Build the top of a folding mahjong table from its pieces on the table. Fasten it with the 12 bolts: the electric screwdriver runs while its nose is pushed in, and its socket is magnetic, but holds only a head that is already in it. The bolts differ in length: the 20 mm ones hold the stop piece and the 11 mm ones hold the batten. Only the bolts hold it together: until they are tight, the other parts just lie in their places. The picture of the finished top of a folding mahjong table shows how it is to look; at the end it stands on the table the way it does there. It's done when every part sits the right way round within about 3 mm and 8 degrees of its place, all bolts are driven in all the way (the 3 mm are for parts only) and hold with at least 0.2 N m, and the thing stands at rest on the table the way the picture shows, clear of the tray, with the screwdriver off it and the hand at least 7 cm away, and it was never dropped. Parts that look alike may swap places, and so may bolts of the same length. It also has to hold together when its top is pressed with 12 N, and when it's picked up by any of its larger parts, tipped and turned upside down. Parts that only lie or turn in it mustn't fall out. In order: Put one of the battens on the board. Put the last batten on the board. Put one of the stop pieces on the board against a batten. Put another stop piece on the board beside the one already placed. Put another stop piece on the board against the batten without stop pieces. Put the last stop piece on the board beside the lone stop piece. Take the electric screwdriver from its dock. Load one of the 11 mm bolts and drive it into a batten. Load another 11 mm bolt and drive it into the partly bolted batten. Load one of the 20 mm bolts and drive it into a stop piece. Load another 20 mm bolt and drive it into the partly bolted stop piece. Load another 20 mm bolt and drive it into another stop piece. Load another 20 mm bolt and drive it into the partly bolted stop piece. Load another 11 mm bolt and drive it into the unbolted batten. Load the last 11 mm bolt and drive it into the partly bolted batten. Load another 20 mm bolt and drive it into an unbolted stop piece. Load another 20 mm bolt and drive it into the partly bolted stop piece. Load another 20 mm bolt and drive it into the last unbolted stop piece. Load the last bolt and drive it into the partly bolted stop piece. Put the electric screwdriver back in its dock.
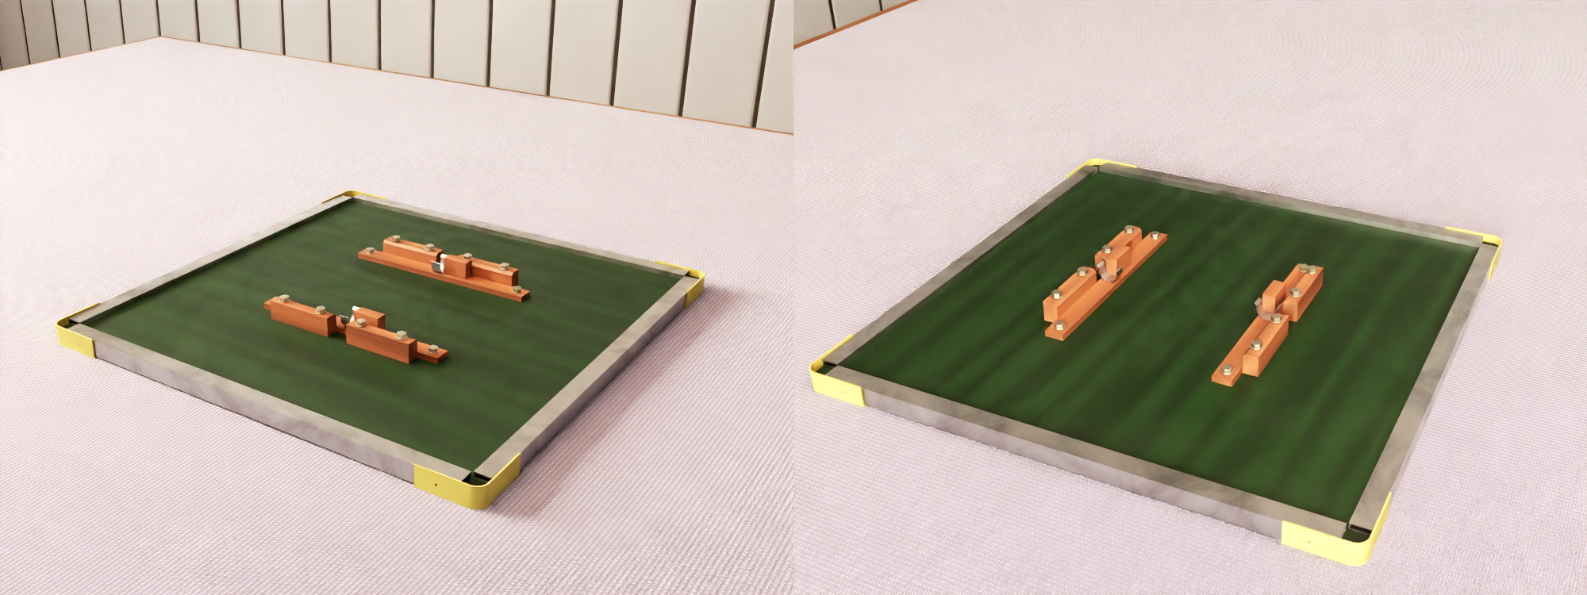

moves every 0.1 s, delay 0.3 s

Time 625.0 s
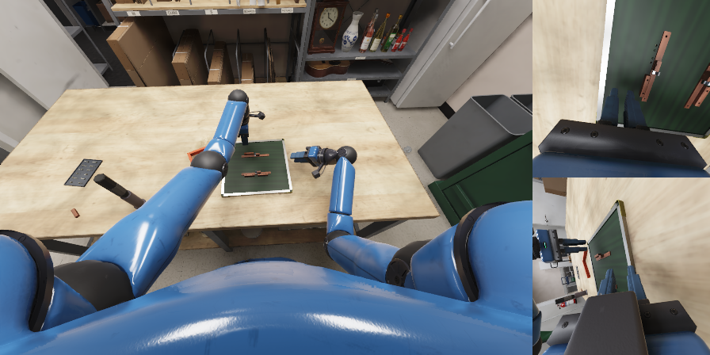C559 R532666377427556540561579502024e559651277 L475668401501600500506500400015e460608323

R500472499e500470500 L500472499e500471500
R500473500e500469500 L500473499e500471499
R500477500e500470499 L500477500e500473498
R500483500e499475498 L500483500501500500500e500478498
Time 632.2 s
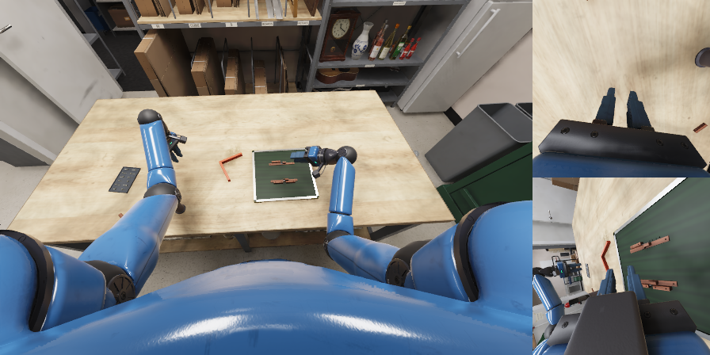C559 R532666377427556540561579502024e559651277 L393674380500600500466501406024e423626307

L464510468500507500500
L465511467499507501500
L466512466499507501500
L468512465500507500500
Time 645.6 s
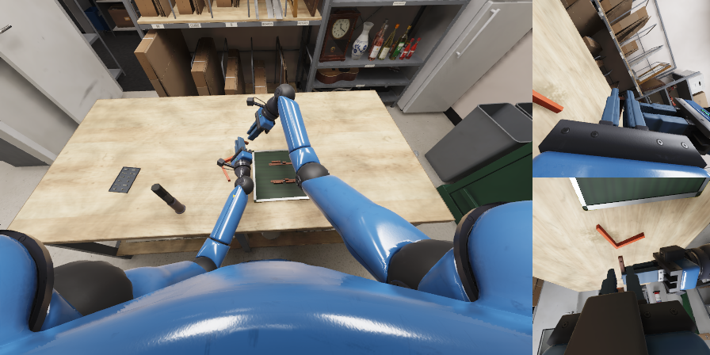C559 R483648392441580492515502401020e536619320 L471651390484498599561421508013e451654258

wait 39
R495507499499500501500
R489516498499500502500
R488516498500500502500
R492511498500500501500
R494508498
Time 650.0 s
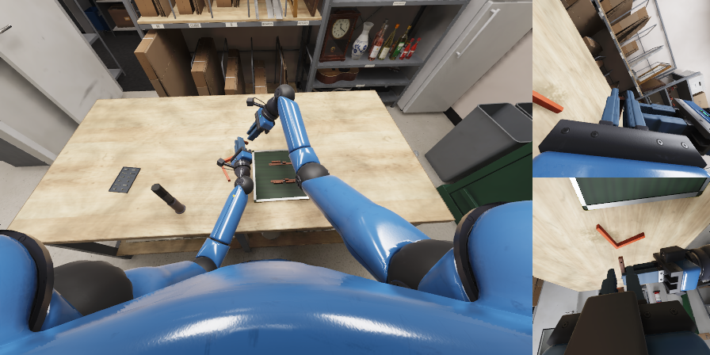C559 R482650392440580492515501401020e536619320 L470651391484498599561421508013e451654258

R495507499
R497504499
hold
R499500500
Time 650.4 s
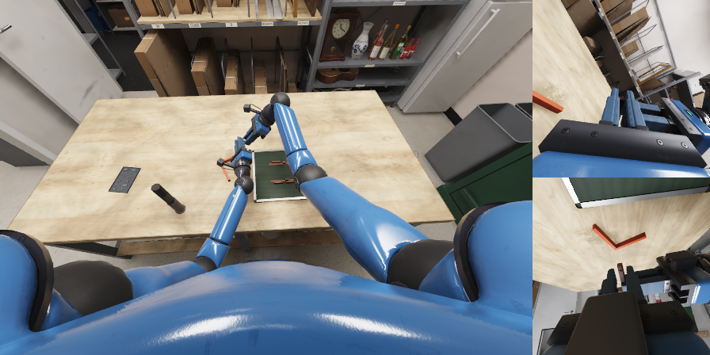C559 R478655391439579491515501401020e535620319 L470651391484499599561421508013e451654258

R500500500500500500480
hold
hold
hold
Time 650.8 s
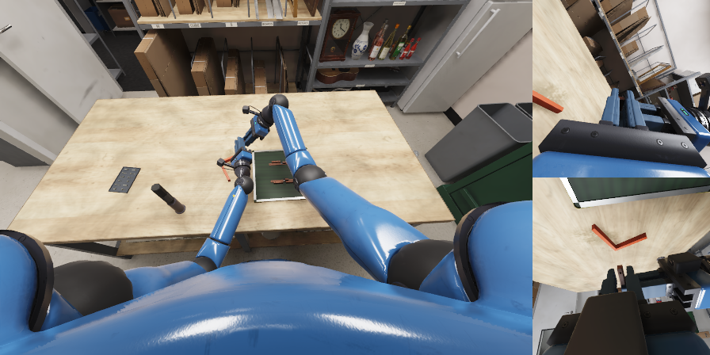C559 R477657391439579491515501401020e534620319 L470651391484499599561421508013e451655258

hold
hold
hold
hold
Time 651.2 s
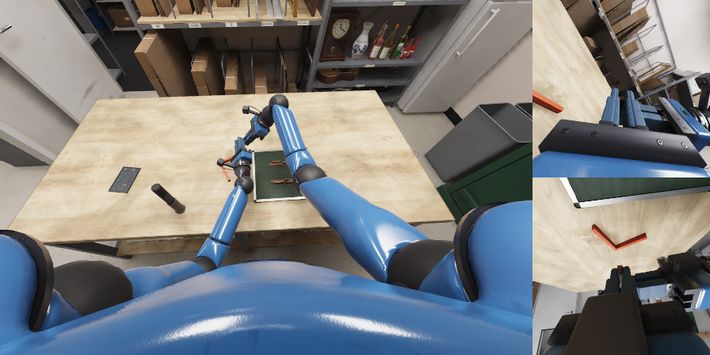C559 R477657391439579491515501401009e534620319 L470651391484499599561421508013e451655258

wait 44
L500500499500500500515
L500500499500500500509
hold
hold
hold
L500499500
hold
hold
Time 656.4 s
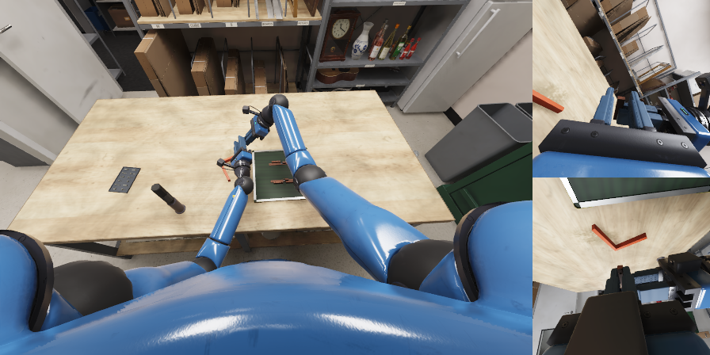C559 R477657391439579491515501401009e534620319 L470651390484499599561421509028e451655258

L500500500500500500504
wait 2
L500499497
L501499494
L502499488
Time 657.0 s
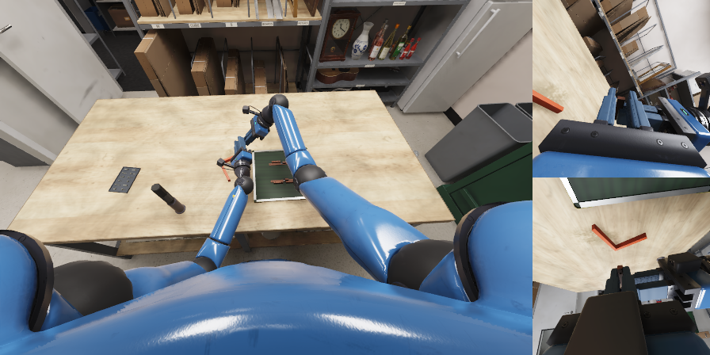C559 R477657391439579491515501401009e534620319 L470651390484499599561421509022e451655258

L503498483500500500505
R505502501502501499500 L503498479
R512507502504501497500 L502496479501500500497
R522514503506502494500 L501496483
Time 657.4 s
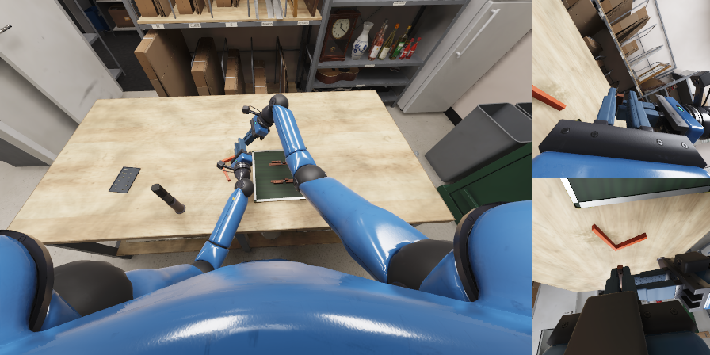C559 R477657391439579491515501401009e534620319 L471651387484499599561421509027e451655255

R532520505508504490500 L501497489
R541525507508505487500 L501498495
R547528508507505485500
R548529507506505484500
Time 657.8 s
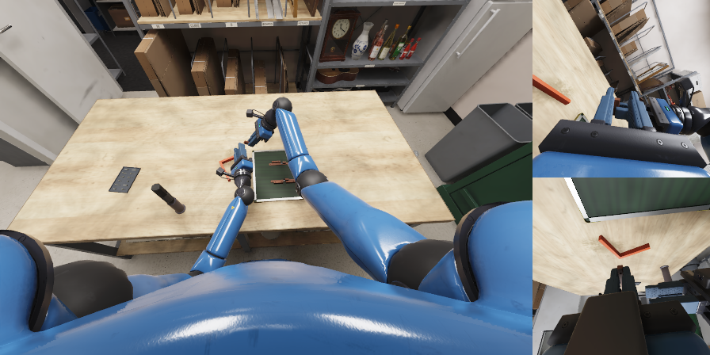C559 R484661392445583499513507401009e536623317 L472650379484498599561421508027e448656248

R548529506504505483500
R548528505501504482500
R548528504498503482500
R544526503495502483500
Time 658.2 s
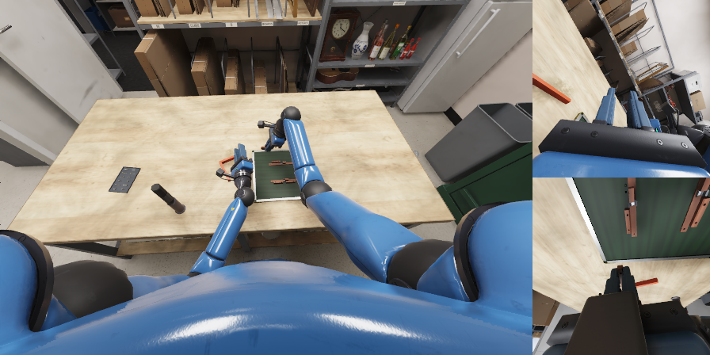C559 R502672395462592510508514401009e541630311 L472649378484498599561421508024e448656247

R538524501493502485500
R527520500493501488500
R516515500494500492500
R507509500
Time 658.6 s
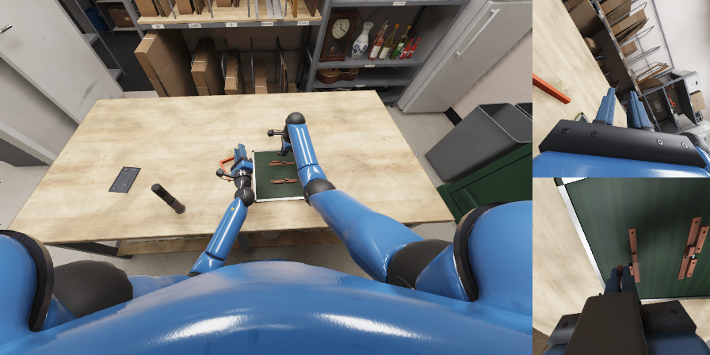C559 R525686397491599507507508401009e543630312 L472649378484498599561421508024e448656247

R502504500499500499500
R500502499
hold
hold
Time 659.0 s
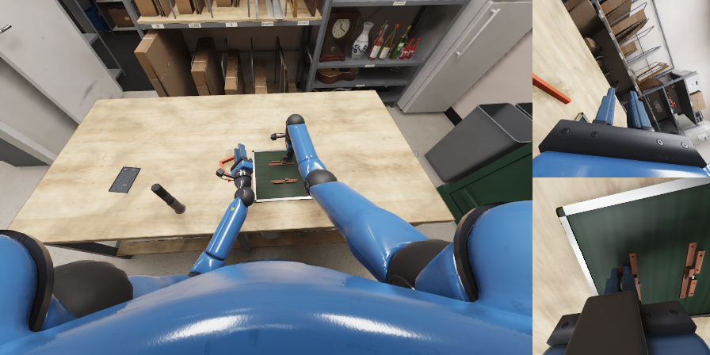C559 R532692397500600500507500400009e544624318 L472649378484498599561421508024e448656247

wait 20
R500500499
R500502497
R500503494
R500504493
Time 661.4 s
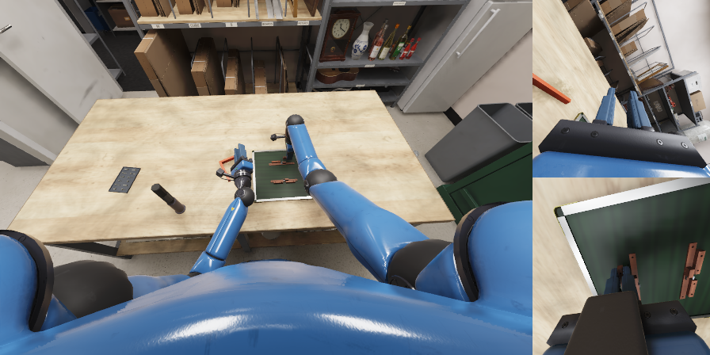C559 R532692397501600500507500400009e543624318 L472649378484498599561421508024e448656247

R500504494
R499504496
R499505498
R500504500
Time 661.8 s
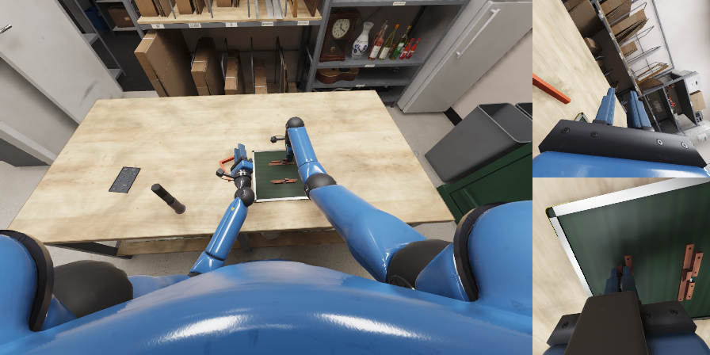C559 R532694394501600500507500400009e544626316 L472649378484498599561421508024e448656247

R501502500
R501502499
R501502499500501500500
R501502498
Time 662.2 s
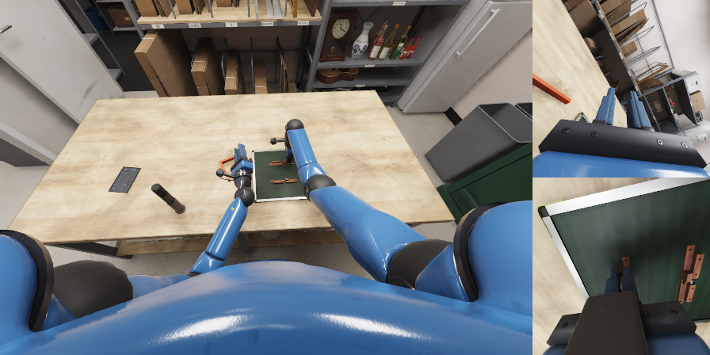C559 R532696394500600500507500400009e544627315 L472649378484498599561421508024e448656247

hold
R500503498
R499503499
R500503499
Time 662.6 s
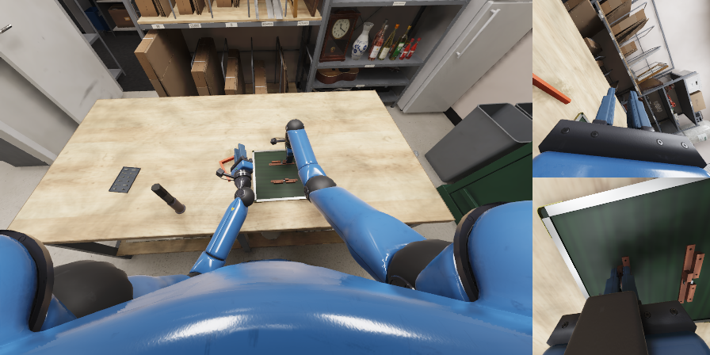C559 R532696394500600500506500400009e544628315 L472649378484498599561421508024e448656247

R500504499
R501504499
hold
hold
hold
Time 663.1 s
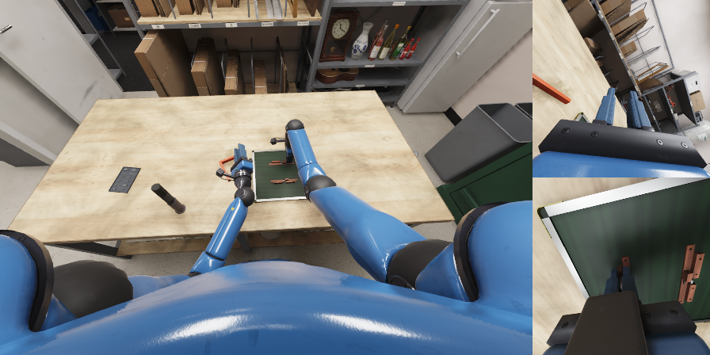C559 R532696394500600500506500400009e544628315 L472649378484498599561421508024e448656248

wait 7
R500502500
R500500500
R499501500
hold
R499502499
R499502498
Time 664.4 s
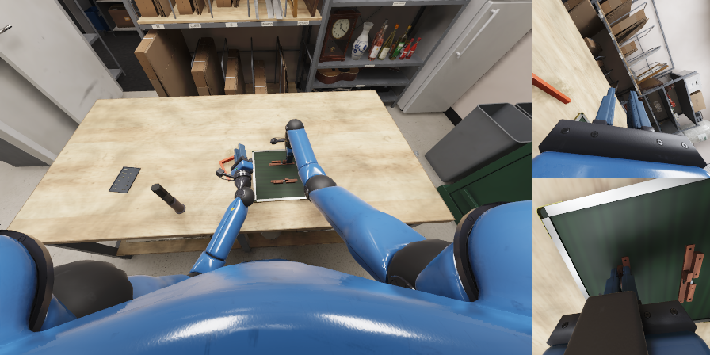C559 R532696394500600500506500400009e544627315 L472649378484498599561421508024e448656247

hold
R500502499
R501502499
R502502499
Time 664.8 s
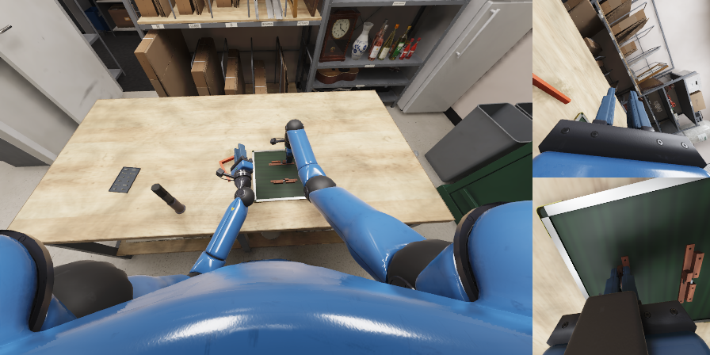C559 R531696393500600500506500400009e543628314 L472649378484498599561421508024e448656247

hold
R502502500
hold
hold
R500501501
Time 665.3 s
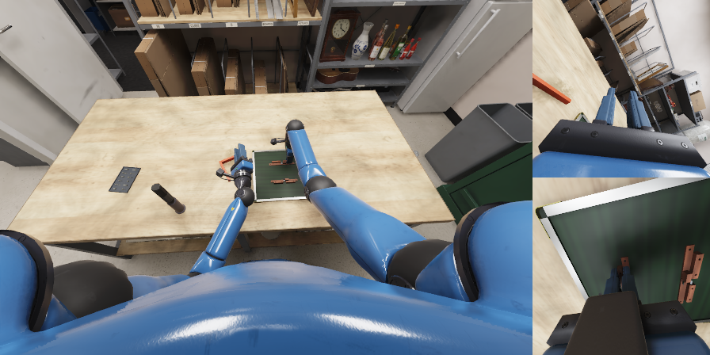C559 R532696393500600500506500400009e544628314 L472649378484498599561421508024e448656247

hold
R499502501
hold
hold
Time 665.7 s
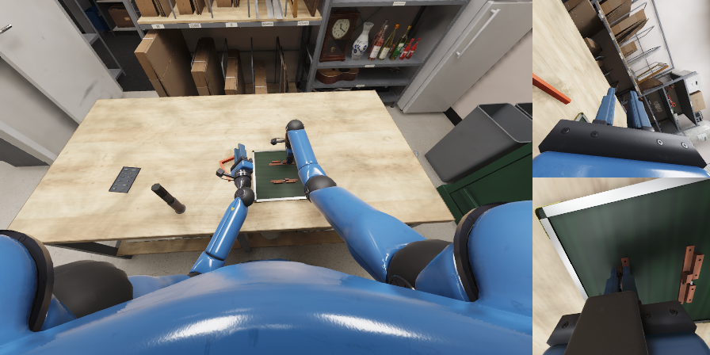C559 R532696393500600500506500400009e544627315 L472649378484498599561421508024e448656248

R500502500
hold
hold
hold
hold
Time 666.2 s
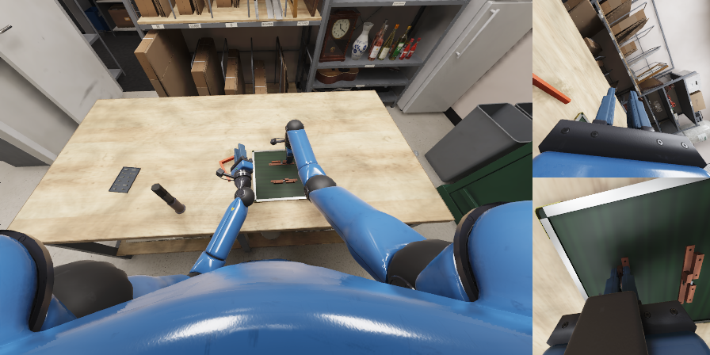C559 R532696394501600500506500400009e544627315 L472649378484498599561421508024e448656248

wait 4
R500502500500500500515
R500502500500500500506
hold
hold
hold
R500497500
R500493500
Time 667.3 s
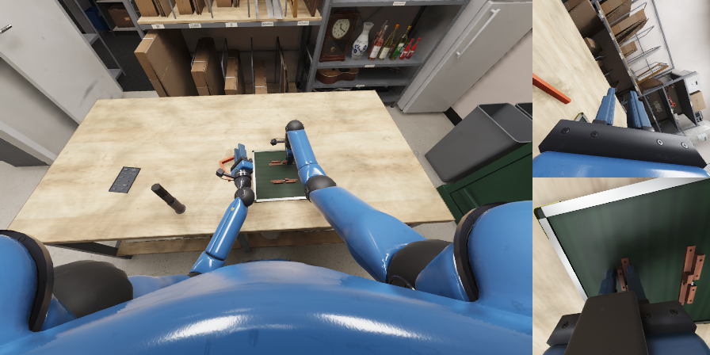C559 R532697393501600500506500400016e544628315 L472649378484498599561421508024e448656247

R501489496501500500500
R502486489
R504485481
R504486477
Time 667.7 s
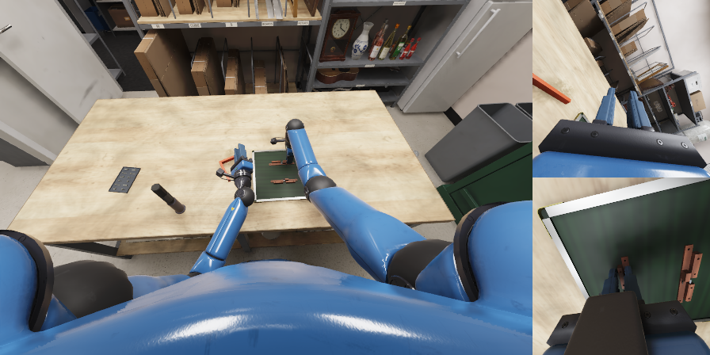C559 R532695393501600500506500400015e544628314 L472649378484498599561421508024e448656247

R504491479
R503495485499500500500
R501498492
hold
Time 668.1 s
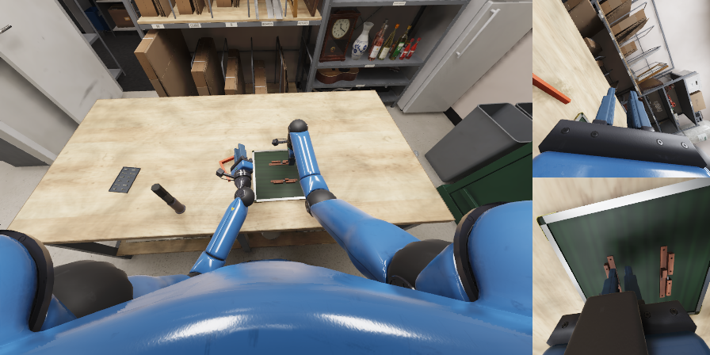C559 R533688385500600501506501400015e545635306 L472649378484498599561421508024e448656247

hold
hold
hold
hold
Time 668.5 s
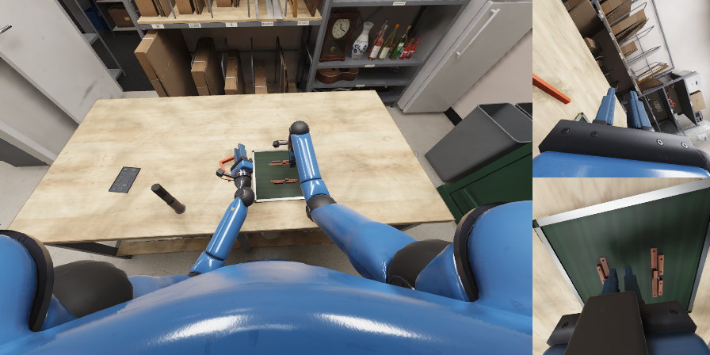C559 R534688382500600500506500400015e546638303 L472649378484498599561421508024e448656247

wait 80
R499499499500499500540 L500500498
R494497498502496500540 L499502494
R486494495504492501540 L497504487
R476491490507486501540 L495507477
R468487486509481501540 L493510469
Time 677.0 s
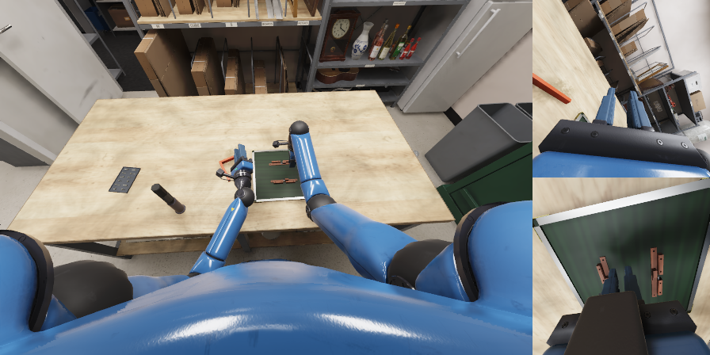C559 R533687382500600501508501400015e545638303 L472650377484498599561421508024e448656247

R462484484509477501527 L492513463
R458483483509474500500 L491514460
R456483482509474500500 L490515460
R457482481508474500500 L490516461
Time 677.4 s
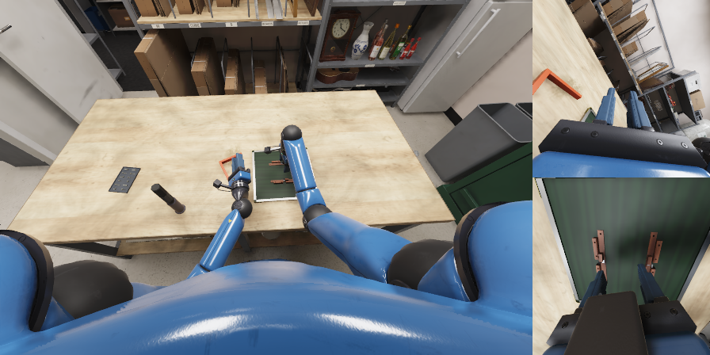C559 R522683377497599512531512406065e543642296 L469654366484498599561421508024e443656238

R457482481507474499500 L491516460500499500500
R457483481507474499500 L491515461
R457482480507474499500 L492513466500500500500
R457482480507474499500 L494511472
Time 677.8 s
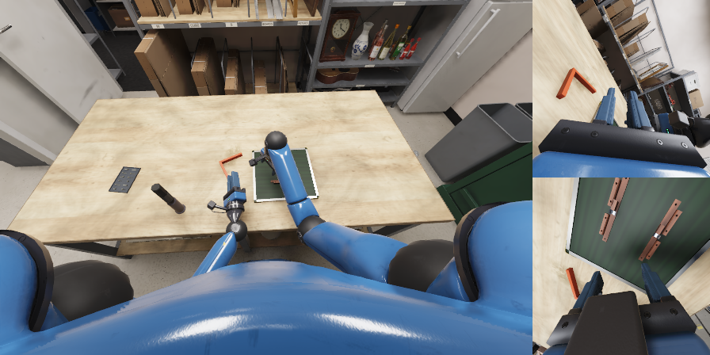C559 R502675369491597523566523428070e538646288 L465661348484498599561421508024e434653224

R457482480506474499500 L496507481
R457482480506475498500 L498504490
R457482481507475498500
R456482481507475498500 L500501500500501500500
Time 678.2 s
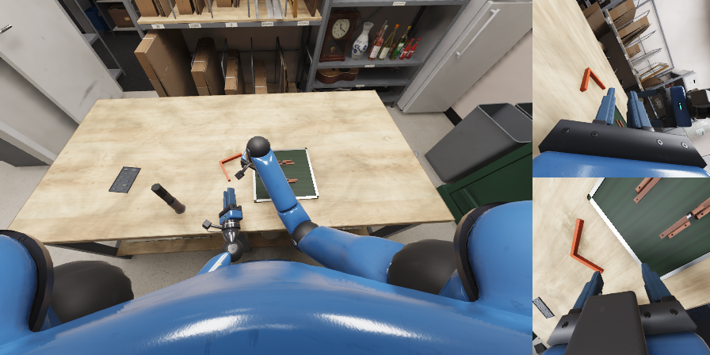C559 R482667360483594528589527463070e533646284 L462666334484498599561421508024e424648215

R456482480506476498500 L500500500
R456482479506476498500
R457482479506476498500
R457482479506476497500
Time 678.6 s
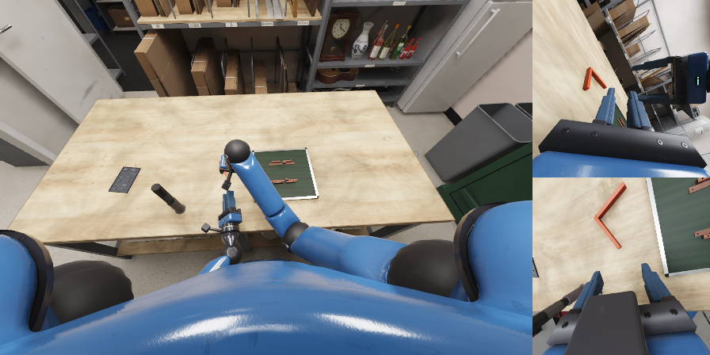C559 R462658351475592530597525503070e525645282 L462667332485498599561421508024e422647214

R457482479505477497500
R457482479505477497500
R458482479505477496500
R459482479505477496500
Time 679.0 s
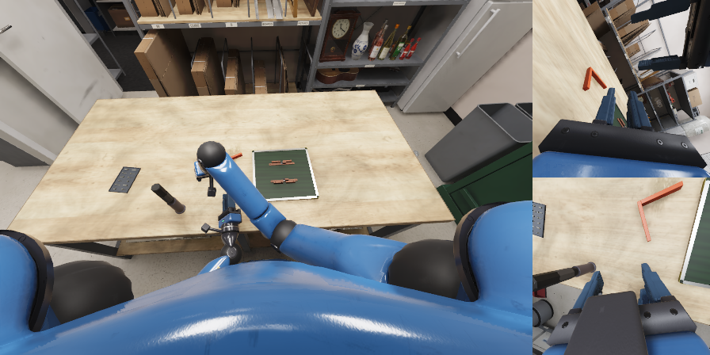C559 R443651342469591527590519540070e515640282 L462667332485498599561421508024e422647214

R459482479504478495500
R465484482503481495500
R481491490502490498500
R495498497501497500500
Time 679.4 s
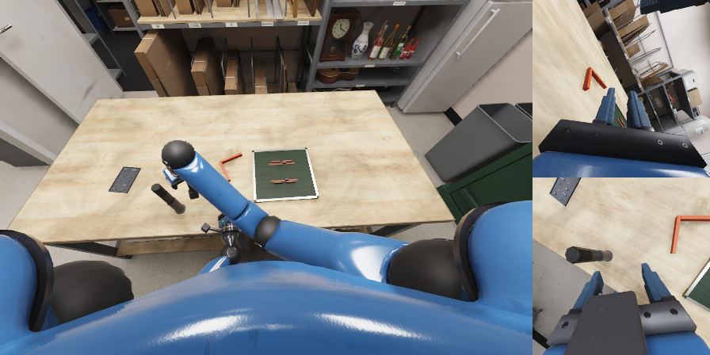C559 R424643333466591522570509570070e503633283 L462667332485498599561421508024e422647214

hold
hold
hold
hold
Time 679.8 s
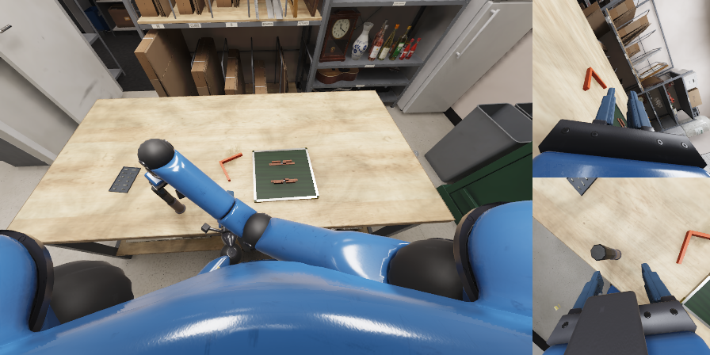C559 R416639329466592520560505580070e496627283 L462667332485498599561421508024e422647214

hold
hold
hold
hold
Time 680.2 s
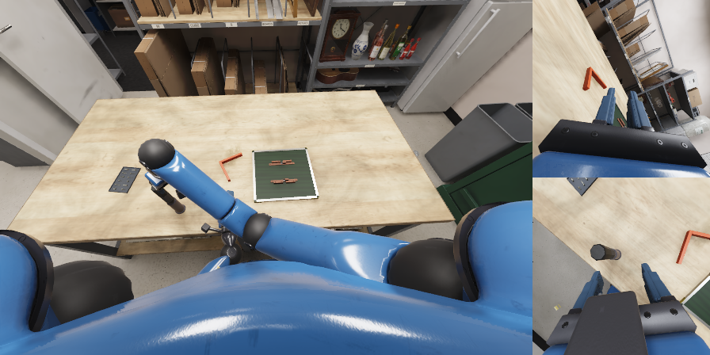C559 R416640329466592520560505580070e496627283 L462667332485498599561421508024e422647214

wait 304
R501499500 L497499496500499499500
R504499501 L493498492499498496500
R507499502 L486496484497497491500
R510499502 L479494475495495487500
